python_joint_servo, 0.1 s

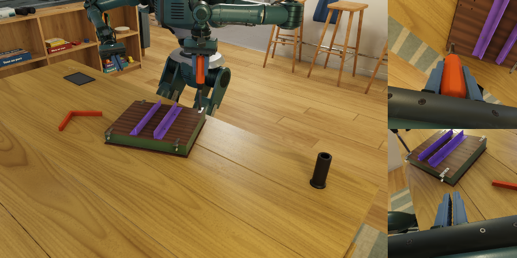R joints 47 69 -77 133 -110 22 -12, 349 -83 148, 30 81 -51, 94 -34 0, 5. L joints 129 87 -124 137 -85 92 -103, 292 324 219, 0 0 -100, 47 -89 0, 30. Torso joints 387. Base. Camera 1159 1033 661, -65 -55 -52, -65 76 0
right.servo_j([0.815, 1.196, -1.352, 2.320, -1.919, 0.375, -0.215])
right.gripper.move(0.005)
left.servo_j([2.257, 1.525, -2.166, 2.389, -1.485, 1.612, -1.802])
left.gripper.move(0.030)
torso.move(0.387)
base.move(0.000, 0.000, 0.000)

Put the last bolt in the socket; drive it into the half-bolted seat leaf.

right.servo_j([0.814, 1.197, -1.352, 2.321, -1.919, 0.375, -0.215])
right.gripper.move(0.007)
left.servo_j([2.256, 1.530, -2.166, 2.392, -1.490, 1.610, -1.802])
left.gripper.move(0.001)
